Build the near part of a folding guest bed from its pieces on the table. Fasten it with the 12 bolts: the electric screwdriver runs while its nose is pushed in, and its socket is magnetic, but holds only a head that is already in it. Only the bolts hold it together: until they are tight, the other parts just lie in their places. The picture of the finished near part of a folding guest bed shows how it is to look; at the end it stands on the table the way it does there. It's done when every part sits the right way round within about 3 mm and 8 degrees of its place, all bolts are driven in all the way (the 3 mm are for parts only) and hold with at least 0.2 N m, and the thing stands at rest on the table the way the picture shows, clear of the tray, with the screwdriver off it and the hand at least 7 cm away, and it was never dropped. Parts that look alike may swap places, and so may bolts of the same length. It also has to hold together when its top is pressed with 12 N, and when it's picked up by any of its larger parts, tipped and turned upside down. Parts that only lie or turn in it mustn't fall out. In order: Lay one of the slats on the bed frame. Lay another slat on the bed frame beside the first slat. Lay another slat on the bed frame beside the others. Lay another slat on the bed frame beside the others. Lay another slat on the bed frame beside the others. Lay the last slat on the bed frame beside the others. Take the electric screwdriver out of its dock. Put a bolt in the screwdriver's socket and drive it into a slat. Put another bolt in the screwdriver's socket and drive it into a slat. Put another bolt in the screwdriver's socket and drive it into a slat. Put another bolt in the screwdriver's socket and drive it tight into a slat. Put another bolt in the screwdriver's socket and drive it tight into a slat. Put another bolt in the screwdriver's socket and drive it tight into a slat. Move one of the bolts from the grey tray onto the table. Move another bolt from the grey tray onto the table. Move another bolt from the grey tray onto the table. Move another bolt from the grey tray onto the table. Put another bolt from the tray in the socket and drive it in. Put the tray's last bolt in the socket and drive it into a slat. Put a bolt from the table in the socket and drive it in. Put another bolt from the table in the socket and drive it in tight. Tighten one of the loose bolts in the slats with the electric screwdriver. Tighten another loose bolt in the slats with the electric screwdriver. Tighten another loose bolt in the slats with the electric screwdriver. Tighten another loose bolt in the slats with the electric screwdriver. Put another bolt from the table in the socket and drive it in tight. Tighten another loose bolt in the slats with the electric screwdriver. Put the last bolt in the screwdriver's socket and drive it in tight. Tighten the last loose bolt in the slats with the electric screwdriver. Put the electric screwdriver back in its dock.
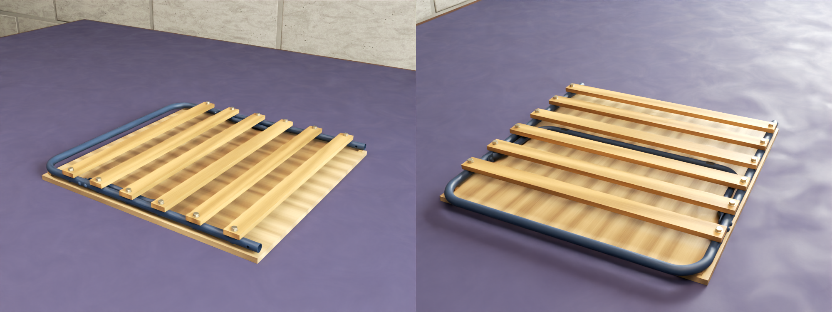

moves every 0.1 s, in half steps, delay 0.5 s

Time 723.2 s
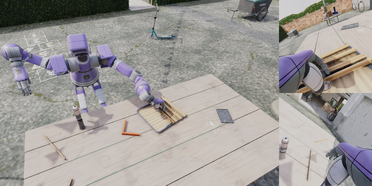C540 R321670466500600501543500410096t515488623i521606624m504606625r487607622e267648543 L539755497521597488421509439017t515469624i524437625m507437625r490460566e487715559

L496498495
L496490497t500504500i500497500m500496500
L497478499
L499476498
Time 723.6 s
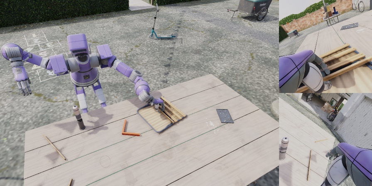C540 R321670466500600501543500410096t515488623i521606624m504606625r487607622e267648543 L538755496521597488421509439017t515469624i524437625m507437625r490460566e487715558

L500486500
hold
L500500500
hold
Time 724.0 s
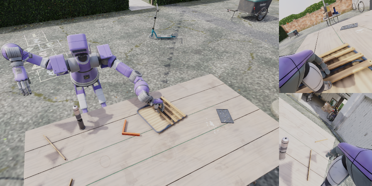C540 R321670466500600501543500410096t515488623i521606624m504606625r487607622e267648543 L537753495521597488421509439021t515471624i524435625m507435625r490460566e487714558

hold
hold
hold
hold
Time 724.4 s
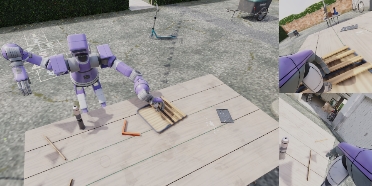C540 R321670466500600501543500410096t515488623i521606624m504606625r487607622e267648543 L537751495521597488421509439024t515473624i524434625m507433625r490460566e487714558

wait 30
Ri501500500r500495501
Rm501500500r500472499
Ri502500500m502500500r501440477
Rr502442452
Rr505469452
Rr502493469
Rr500500489
Rr500500495
hold
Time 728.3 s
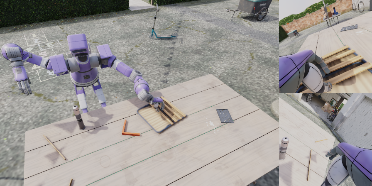C540 R321670466500600501543500410096t515488623i523605624m505606625r485557610e267648543 L537751495521597488421509439024t515473624i524434625m507433625r490460566e487714558

hold
R499506503500496500500t500501500i500498501 L500492500
R494526510500484500500t500506502i500496502m500497501r500500499 L502470504500504500500
R487548515500470500500t500514504i500490503m500493501r500500497 L502444508500512500500
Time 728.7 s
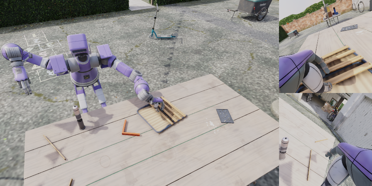C540 R321670466500600500543500410096t515488623i523606624m506606625r490540568e267648543 L537751495521597488421509439024t515473624i524434625m507433625r490460566e487714558

R483564515500456500500t501530504i500482503m500483500 L501424515500524500500
R484578512500446500500t501530503i500484502m500484500r500500497 L500414524500534500500e535466559
R485586505500440500500t502538497i499481499m500481498r500500497 L499410531500546500500
R487588495501440502500t501524495i499487498r500500497 L494416534500552500500
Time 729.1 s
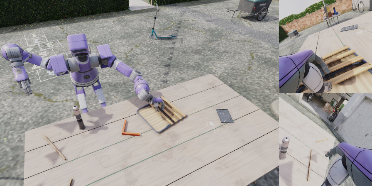C540 R320673467500600501547500412096t515489623i523604625m506606626r490540566e265651542 L537748495520597488421509440024t515473624i524434625m507433625r490460566e488713558

R488592484501440502500t499480498i501502498m501499500r500500499 L489422538500558500500
R488592475501440502500t498488500i501494499m500490501r500500505 L484428541501562502500
R489590468501440502500t499487500i501499499m500495501 L479430543501564502500
R491588458501440502500t500498499i500499499m500497500 L472436544501562502500
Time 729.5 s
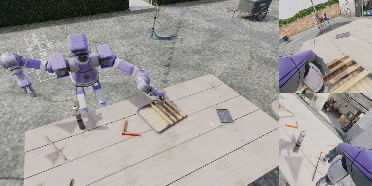C540 R317688470500600500576500435044t516525627i523582628m506586626r490540562e259667541 L537731499517597483409509460024t515473624i524434625m507433625r490460566e494707570

R491590449500442500500t500494499i500505499m500505499 L468438544498564501500e501450599
R491584444498446501500t500499500i501500500m500500499 L462444542499562503500
R493580439498446501500t500501500i500498500m500498500 L458444547499564503500
R497576433499448503500t500504499i500497500m500496500 L452444547499564503500
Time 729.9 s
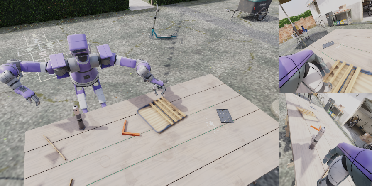C540 R314707465500600501596500474040t515520625i523574626m506575626r490540565e259674532 L533715507509597478401510503024t515473624i524434625m507433625r490460566e499700589

R497570433499454503500t500508499i499498500m500498500 L448448549499562503500e472444582
R498564435498458501500t501517497i499493499m500494498r500500498 L442450550499562503500
R500550445498468501500t502525494i499488498m500490497r500500497 L438454547499560503500
R503538454499476503500t500495501i501500500m500500501r500500501 L437458545499558503500
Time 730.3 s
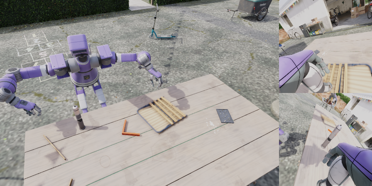C540 R312726453500600501599500515045t515517625i524576625m506576625r490540566e265685514 L524703517498597477413510548024t515473624i524434625m507433625r490460566e498690609

R500516476497486504500i501505501r500500502 L446468539499548503500
R498502492 L460478528499534503500
L476488516499520503500
Rm500501500
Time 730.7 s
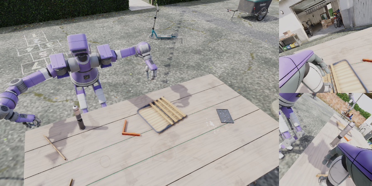C540 R312739440501600501590499544020t516534622i523569624m506569623r490540564e278696496 L512693527488597480442509581024t515473624i524434625m507433625r490460566e492679624

hold
hold
hold
R500500500 B499497508
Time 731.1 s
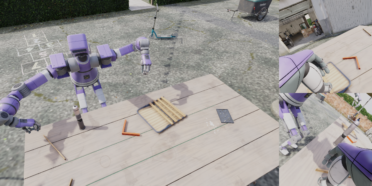C540 R312741437499600500587501550037t515521625i524573625m506573625r490540566e283697492 L502687534483597483465510593024t515473624i524434625m507433625r490460566e489677630

B499491523
B498485542
B498480556
B497477564
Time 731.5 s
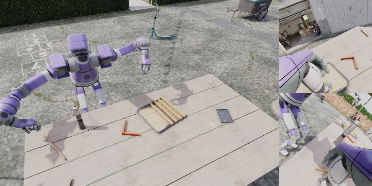C540 R312741437499600500587501550038t515520625i524573625m506574625r490540566e282697492 L503687534482597483465509593024t515473624i524434625m507433625r490460566e489677629

B497475568
B497475566
B498478557
B498484545
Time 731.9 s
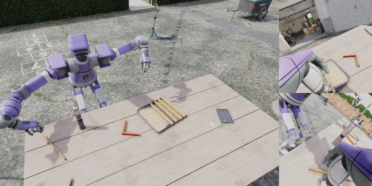C540 R324741430499600500581501558038t515520625i524573625m506574625r490540566e288697482 L503687546484597482455509589024t515473624i524434625m507433625r490460566e479677640

B499490529
B500496513
hold
hold
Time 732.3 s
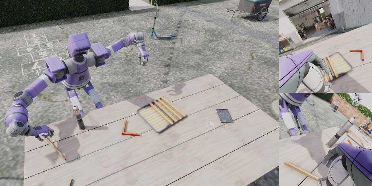C540 R345741420499600500569501573038t515520625i524573625m506574625r490540566e300697465 L498687569488597479439510579024t515473624i524434625m507433625r490460566e458677657

hold
hold
hold
hold
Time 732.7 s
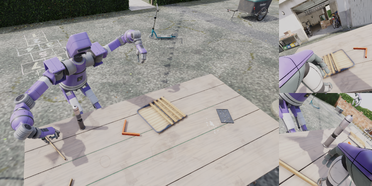C540 R352741419499600499565501576038t515520625i524573625m506574625r490540566e305697461 L497687575489597478435510575024t515473624i524434625m507433625r490460566e451677661

hold
hold
hold
hold
hold
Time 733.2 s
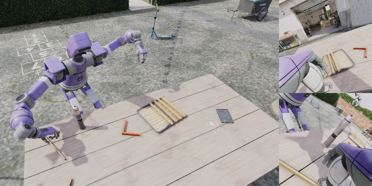C540 R352741419499600499565501576038t515520625i524573625m506574625r490540566e305697461 L497687575489597478435509576024t515473624i524434625m507433625r490460566e452677660

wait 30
R498508501t500502500m500499500
R491526500t500507499i500497500m500497499r500500499
R485546501t500512498i499495500m500495499r500500497
R482558500t501515497i499492499m500493498
R484560499t501509498i500495499m500495499r500500497
R488556499t501509498i500494499m500494499r500500497
R494548501t500503500i500497500m500497500
R498536501t500505499i500496499m500496499r500500497
R500524500t499490503i501502501m500502502r500500502
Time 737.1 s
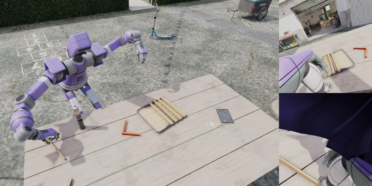C540 R350748419499600500564501576026t515529623i523570625m506570625r490541564e303699462 L497687575489597478435509576024t515473624i524434625m507433625r490460566e452677660

Rr500500506
Ri500503501
Rt499500500i500500501m500499500r500500503
Rt500502500i499500500m500499500
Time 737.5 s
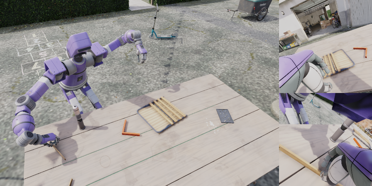C540 R348759419499600500565501576010t516539622i523563624m506563623r490541561e304703462 L497687575489597478435509576024t515473624i524434625m507433625r490460566e452677660

R500500500t500507499i500497499m500497499r500500499
Rt501512497i499494498m500495498r500500497
Rt501514495i499493498m500493497
Rt501511496r500500497
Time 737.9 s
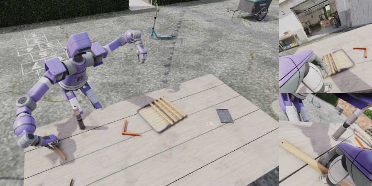C540 R348761419499600499565501576021t515529624i524565625m506565625r490540566e304703462 L497687575489597478435509576024t515473624i524434625m507433625r490460566e452677660

Ri500497499r500500497
Rt500504499
Ri500496499m500497499r500500497
Rt500505498
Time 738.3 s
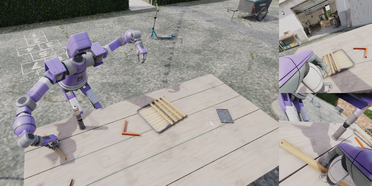C540 R348761419499600499565501576007t516539622i523561624m506561624r490540564e304703462 L497687575489597478435509576024t515473624i524434625m507433625r490460566e452677660

Rt501506498m500496499r500501497
hold
Rr500501498
Rt500507498i499496499r500501498
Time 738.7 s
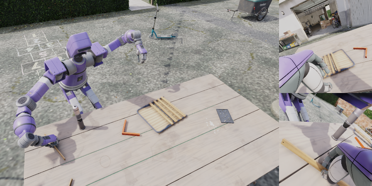C540 R348761419499600499565501576002t516542621i523559624m506559623r490540561e304703462 L497687575489597478435509576024t515473624i524434625m507433625r490460566e452677660

hold
Rr500501499
Rm499496499
Rt501508497
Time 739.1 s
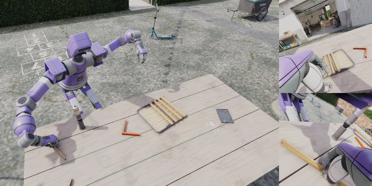C540 R348761419499600499565501576002t516542622i523558624m507558623r490542557e304703462 L497687575489597478435509576024t515473624i524434625m507433625r490460566e452677660

hold
Ri500495499
hold
hold
Rm500495498
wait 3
Rt501509497m500496499
hold
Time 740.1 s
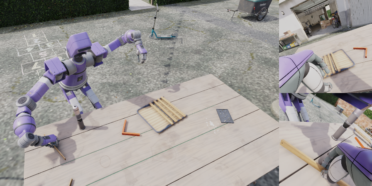C540 R348761419499600499565501576001t516542622i523558624m506558624r490543556e304703462 L497687575489597478435509576024t515473624i524434625m507433625r490460566e452677660

hold
Ri499494498m500495498
hold
hold
hold
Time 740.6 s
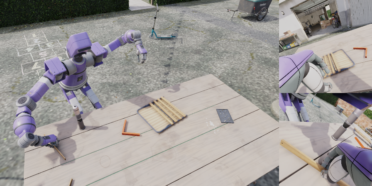C540 R348761419499600499565501576001t516542622i523558624m506558624r490543556e304703462 L497687575489597478435509576024t515473624i524434625m507433625r490460566e452677660

hold
hold
hold
hold
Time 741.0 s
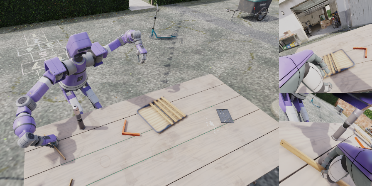C540 R348761419499600499565501576001t516542622i523558624m507558624r490543556e304703462 L497687575489597478435509576024t515473624i524434625m507433625r490460566e452677660

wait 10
Rt501510496
hold
hold
hold
hold
R500500500
R503482501500502500500
R507456501500504500500
R513432505500506500500
R520418508503510501500
R527406509502514499500
R531404510500518500500e491468500
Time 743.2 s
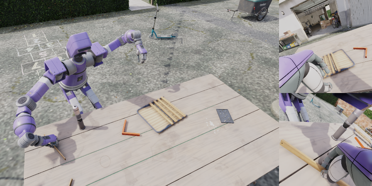C540 R348760419499600499565501576001t516542622i523558624m507558624r490543556e304703462 L497687575489597478435509576024t515473624i524434625m507433625r490460566e452677660

R536404510500520500500
R540408510502522499500
R546408509502524499500
R548408508500524500500
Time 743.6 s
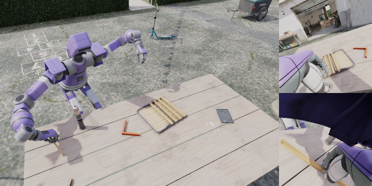C540 R352743420499600500570501571001t516542622i523558624m507558624r490543556e301698462 L497687575489597478435509576024t515473624i524434625m507433625r490460566e452677660

R548412504500524500500
R554412501500526500500
R555414498502526499500e540472486
R556414498502526499500
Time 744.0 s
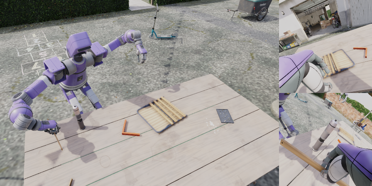C540 R360723422499600500581501559001t516542622i523558624m507558624r490543556e302693462 L497687575489597478435509576024t515473624i524434625m507433625r490460566e451676661

R559414494500528500500
R560416491497528499500
R558420488499526498500
R556424487500526500500
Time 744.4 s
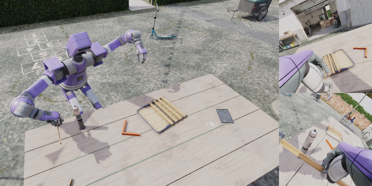C540 R371705423499600501590501543001t516542622i523558624m507558624r490543556e310688458 L497688575489597478435509576024t515473624i524434625m507433625r490460566e452676661

R549432488500522500500
R541446487497518499500
R524468491497512499500m499495498
R509488496
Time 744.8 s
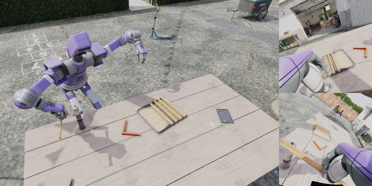C540 R384687421499600501597500524001t516542622i523558624m507558624r490543556e322680456 L497687575489597478435509576024t515473624i524434625m507433625r490460566e452677660

R502500499500500500500t502510497
R500500500
hold
Ri499494498m500495498
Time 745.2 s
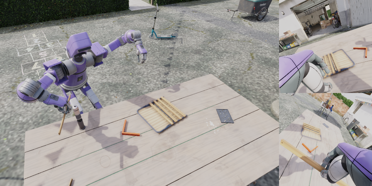C540 R392675418499600501599500511001t516542622i523558624m506558624r490543556e333672456 L497687575489597478435509576024t515473624i524434625m507433625r490460566e452677660

Rt501511496m500494498 B501501502
Ri499493498 B503506508
B506513517
B510521527
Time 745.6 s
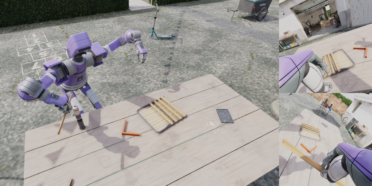C540 R392675418499600501599500511001t517542623i523558624m506557624r490543556e333671456 L497687575489597478435509576024t515473624i524434625m507433625r490460566e452677660

B514528536
B516532543
B516534546
R501500502 B516533544
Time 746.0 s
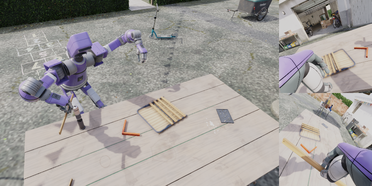C540 R398675420500600501599500513001t516542623i524558625m506557625r490543556e338672457 L500687579489597478433509574024t515473624i524434625m507433625r490460566e452677664

B515531542
B513527536
B510521528
B506513518
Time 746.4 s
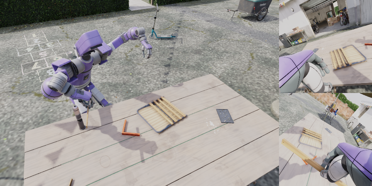C540 R431675432499600501597501525001t516542623i524557625m506557625r490543556e367672461 L513688601492597477425509566024t515473624i524434625m507433625r490460566e455677680

B503506508
B504505508
B510511518
B517519531
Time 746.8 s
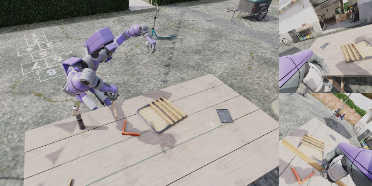C540 R459675446499600501594501535001t516542623i524557625m506557625r490543556e392672468 L522688624494597476418509557024t515473624i524434625m507433625r490460566e456677695

B523527542
B527532548
B528534551
B527532549
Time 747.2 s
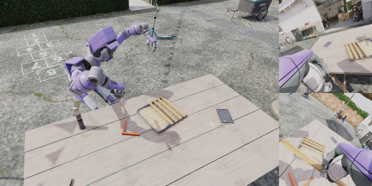C540 R467675450500600501592500538001t516542623i524557625m506557625r490543556e400672470 L523687630496597476416510554024t515473624i524434625m507433625r490460566e456677699

B522527543
B517521533
B511514522
B505506509
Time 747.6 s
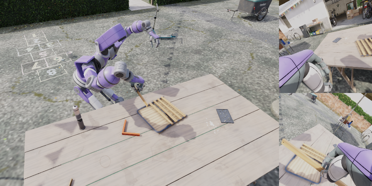C540 R502675469499600501586500551001t516542623i524557625m506557625r490543556e432672480 L534687655499597476410509542024t515473624i524434625m507433625r490460566e457677715

hold
hold
hold
hold
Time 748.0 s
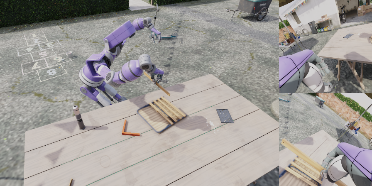C540 R526675487499600500581501559001t516542623i524557625m506557625r490543556e455672490 L539688676501597475406509533024t515473624i524434625m507433625r490460566e456677726

hold
hold
hold
hold
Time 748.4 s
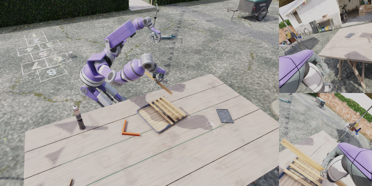C540 R526675487499600501580500559001t516542623i524557625m506557625r490543556e456672490 L538687676501597476406509533024t515473624i524434625m507433625r490460566e456677727

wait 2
R500508500t500512495
R500528500
R499554498497500499500
R499576498
R499588498
